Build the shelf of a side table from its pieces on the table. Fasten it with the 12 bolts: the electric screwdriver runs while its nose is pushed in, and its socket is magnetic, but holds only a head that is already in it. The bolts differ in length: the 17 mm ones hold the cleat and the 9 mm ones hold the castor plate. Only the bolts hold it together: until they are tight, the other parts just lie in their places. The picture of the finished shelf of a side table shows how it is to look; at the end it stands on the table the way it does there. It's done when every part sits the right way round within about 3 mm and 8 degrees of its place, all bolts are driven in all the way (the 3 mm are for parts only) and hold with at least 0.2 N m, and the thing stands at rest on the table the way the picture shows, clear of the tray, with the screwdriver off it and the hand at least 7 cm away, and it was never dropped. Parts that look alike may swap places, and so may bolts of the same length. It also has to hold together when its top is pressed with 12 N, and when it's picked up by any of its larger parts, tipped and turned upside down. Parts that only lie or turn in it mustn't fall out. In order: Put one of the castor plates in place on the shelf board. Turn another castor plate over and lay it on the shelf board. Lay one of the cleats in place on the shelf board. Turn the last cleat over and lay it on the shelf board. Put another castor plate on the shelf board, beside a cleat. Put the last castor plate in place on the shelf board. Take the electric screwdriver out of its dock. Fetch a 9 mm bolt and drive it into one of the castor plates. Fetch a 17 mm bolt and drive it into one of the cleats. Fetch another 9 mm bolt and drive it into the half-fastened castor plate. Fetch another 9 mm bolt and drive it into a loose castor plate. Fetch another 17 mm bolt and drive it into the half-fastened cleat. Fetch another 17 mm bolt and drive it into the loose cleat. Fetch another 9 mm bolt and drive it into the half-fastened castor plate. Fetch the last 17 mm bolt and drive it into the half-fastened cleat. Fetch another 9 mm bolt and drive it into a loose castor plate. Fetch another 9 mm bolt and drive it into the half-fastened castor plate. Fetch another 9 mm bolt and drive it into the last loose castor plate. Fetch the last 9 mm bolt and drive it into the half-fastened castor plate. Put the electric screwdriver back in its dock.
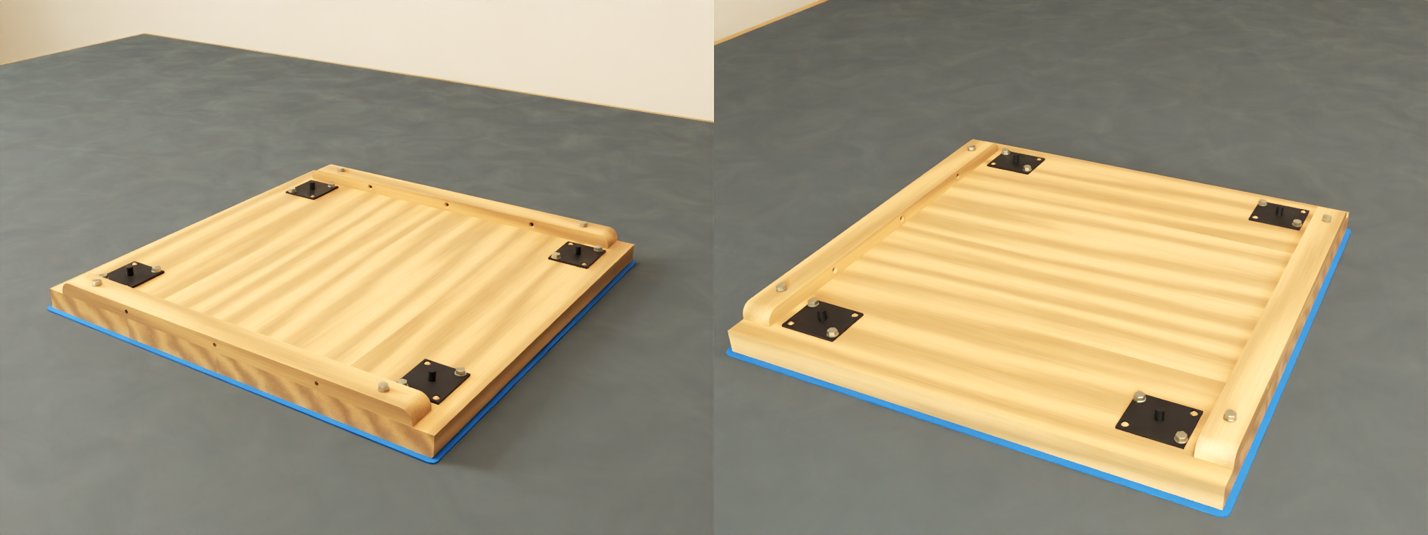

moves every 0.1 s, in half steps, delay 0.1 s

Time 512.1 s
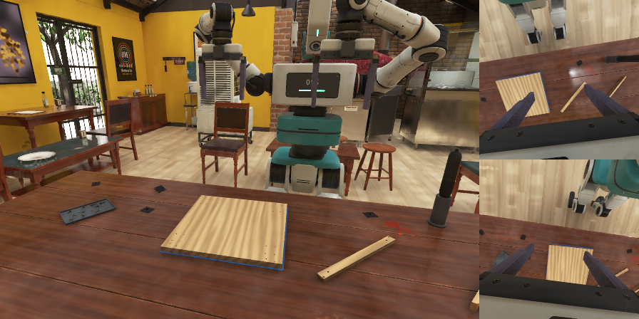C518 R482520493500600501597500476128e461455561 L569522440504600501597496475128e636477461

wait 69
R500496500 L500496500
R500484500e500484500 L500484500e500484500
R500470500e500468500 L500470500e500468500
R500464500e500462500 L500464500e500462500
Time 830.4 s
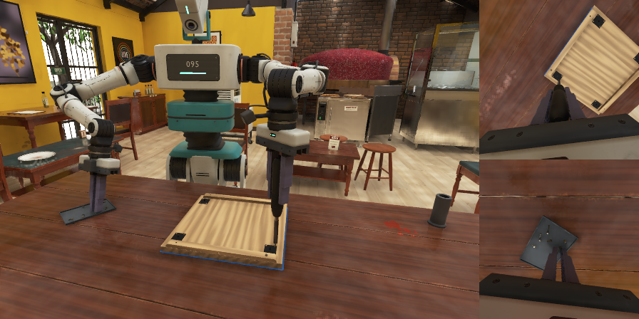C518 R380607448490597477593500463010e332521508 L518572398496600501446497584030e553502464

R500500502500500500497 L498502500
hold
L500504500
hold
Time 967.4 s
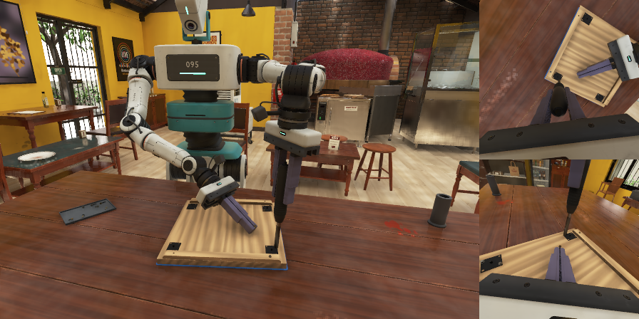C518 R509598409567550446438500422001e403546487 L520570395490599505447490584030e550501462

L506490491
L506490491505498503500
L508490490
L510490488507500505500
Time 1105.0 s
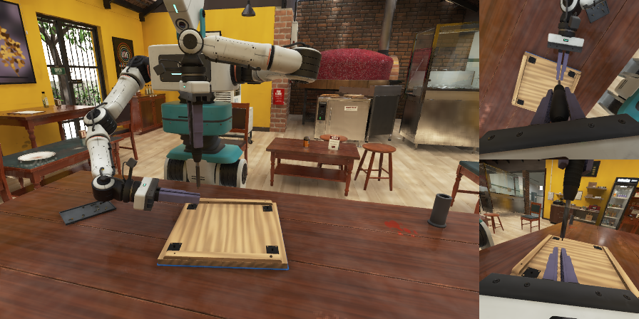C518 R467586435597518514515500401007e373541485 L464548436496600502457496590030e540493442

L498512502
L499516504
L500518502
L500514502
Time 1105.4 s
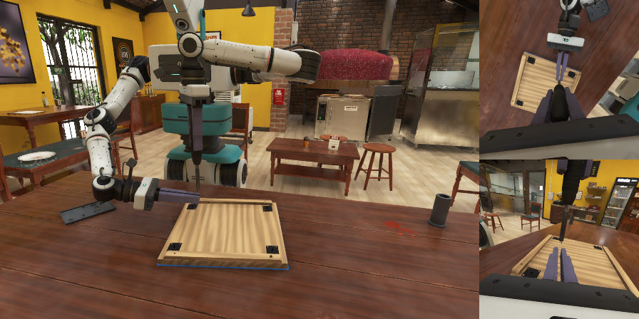C518 R467586435597518514515500401007e373541485 L464551436496600502457496590030e540494442

L500510502
L500506500
L500506500
L500506500
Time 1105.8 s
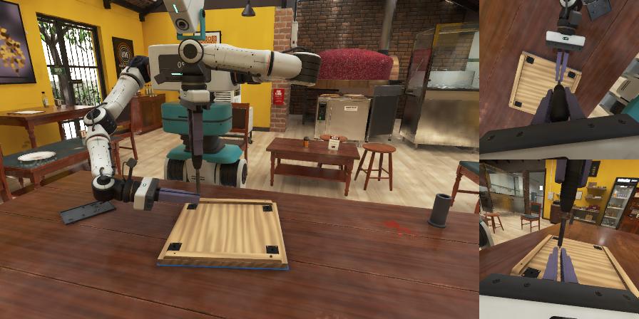C518 R467586435597518514515499401007e373541485 L464554436496600502457496590030e540495442

L500504500
L500502500
hold
hold
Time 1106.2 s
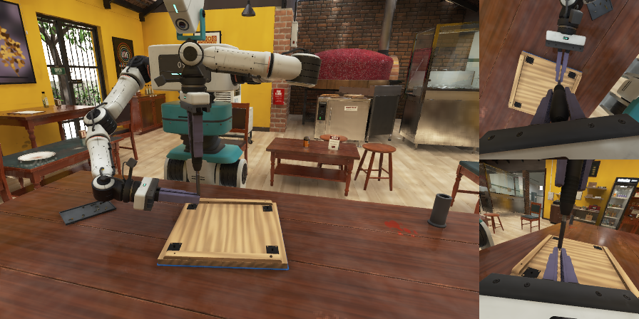C518 R467586435597518514515499401007e373541485 L464555436496600502457496590030e540496442

hold
hold
hold
hold
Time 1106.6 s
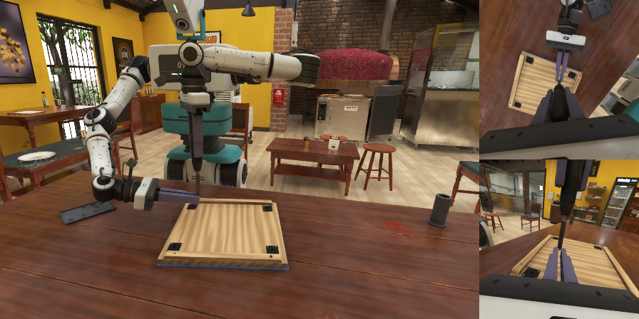C518 R467586435597518514515500401007e373541485 L464555436496600502457496590030e540496442

hold
hold
hold
hold
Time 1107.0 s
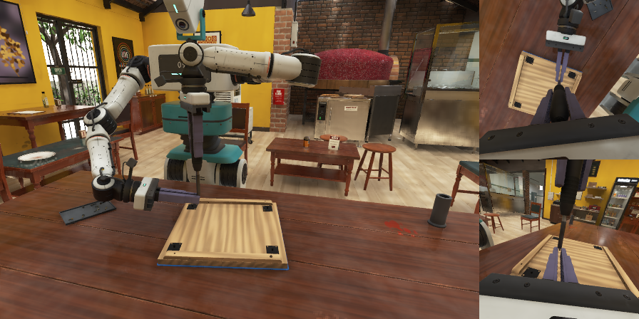C518 R467586435597518514515500401007e373541485 L464555436496600502457496590030e540496442

hold
hold
hold
hold
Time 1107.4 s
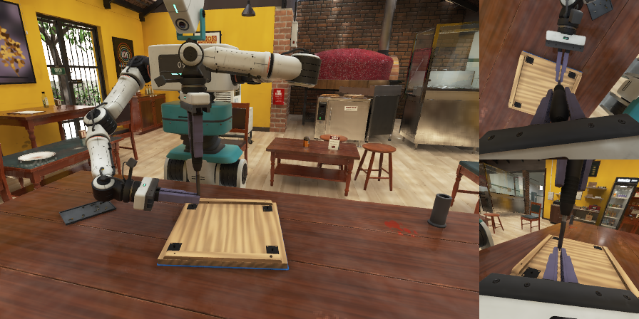C518 R467586435597518514515500401007e373541485 L464555436496600502457496590030e540496442

hold
hold
hold
hold
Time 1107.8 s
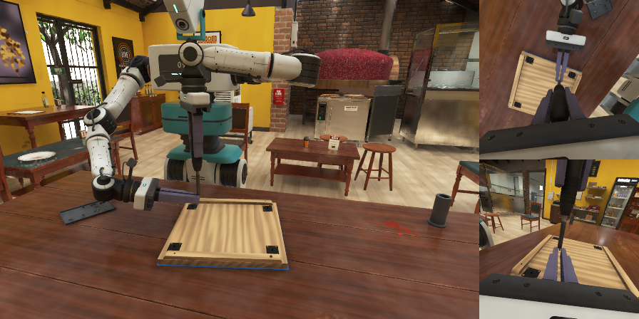C518 R467586435597518514515499401007e373541485 L464555436496600502457496590030e540496442

hold
hold
hold
hold
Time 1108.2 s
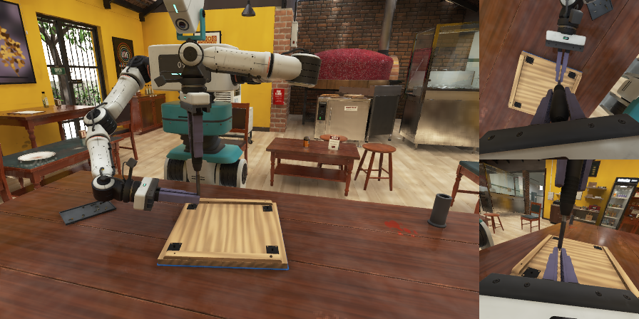C518 R467586435597518514515500401007e373541485 L464555436496600502457496590030e540496442

hold
hold
hold
hold
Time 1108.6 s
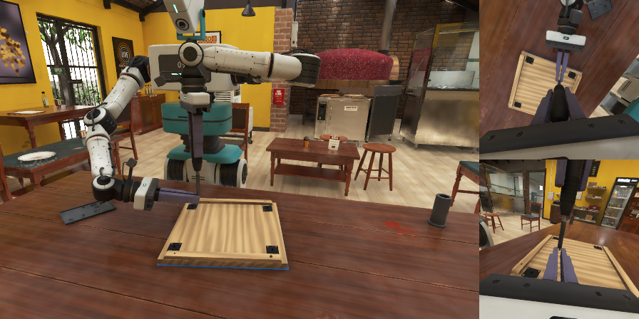C518 R467586435597518514515500401007e373541485 L464555436496600502457496590030e540496442

hold
hold
hold
hold
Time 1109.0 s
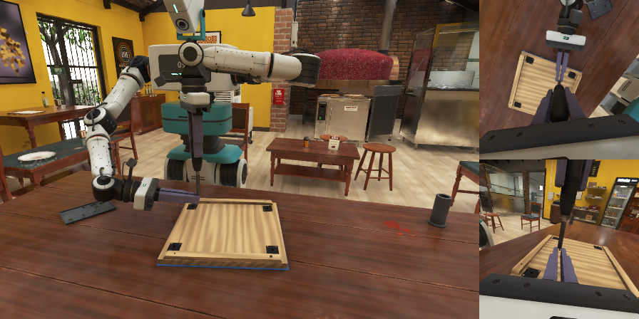C518 R467586435597518514515500401007e373541485 L464555436496600502457496590030e540496442

hold
hold
hold
hold
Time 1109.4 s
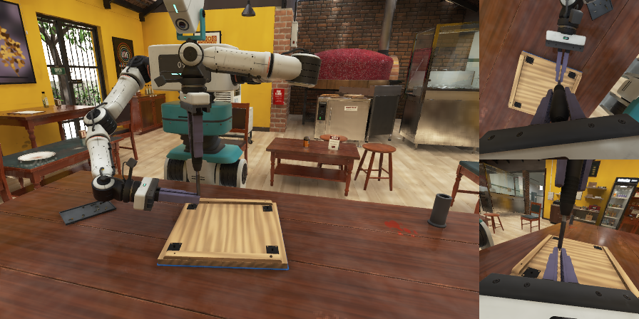C518 R467586435597518514515500401007e373541485 L464555436496600502457496590030e540496442

hold
hold
hold
hold
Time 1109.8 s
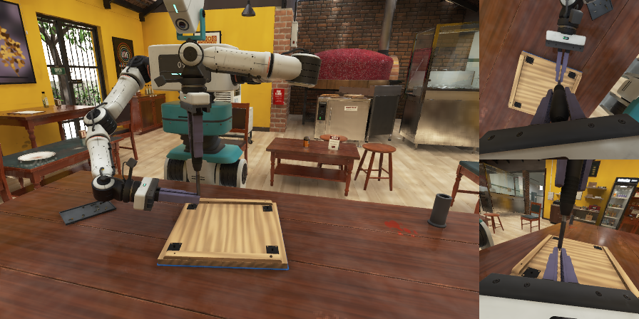C518 R467586435597518514515500401007e373541485 L464555436496600502457496590030e540496442

hold
hold
hold
hold
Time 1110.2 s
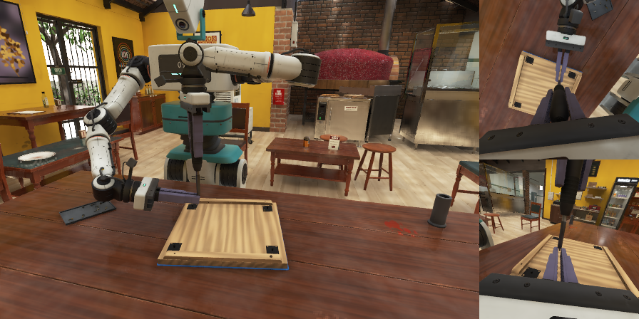C518 R467586435597518514515500401007e373541485 L464555436496600502457496590030e540496442

hold
hold
hold
hold
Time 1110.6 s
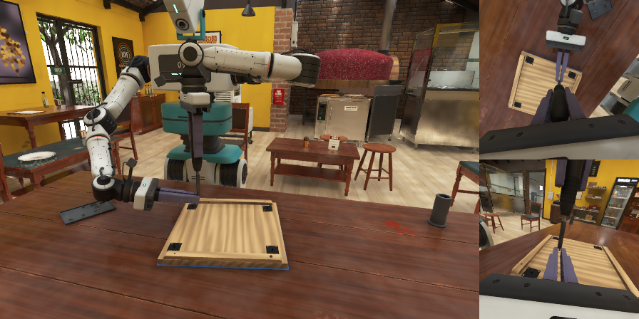C518 R467586435597518514515500401007e373541485 L464555436496600502457496590030e540496442

hold
hold
R500500500500500500493
hold
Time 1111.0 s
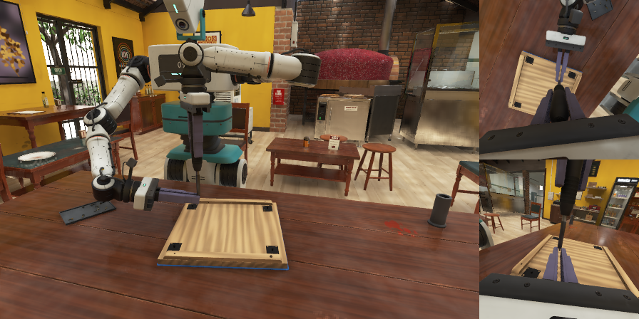C518 R467586435597518514515500401007e373541485 L464555436496600502457496590030e540496442

hold
hold
hold
hold
